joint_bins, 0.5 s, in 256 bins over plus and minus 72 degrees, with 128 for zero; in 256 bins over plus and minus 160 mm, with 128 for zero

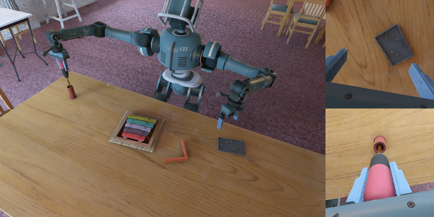R joints 123 74 -117 60 -84 99 -15, 424 -616 996, -1 1 -100, 1 -100 -1, 35. L joints 82 80 -67 106 92 -104 86, 395 423 972, 0 0 -100, -87 50 0, 109. Torso joints 334. Base. Camera 1203 427 1718, -67 -30 -67, -43 90 3

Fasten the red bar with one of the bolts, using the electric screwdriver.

136 123 129 137 131 136 133 0 115 145 120 144 125 149 126 254 130 128 128 128
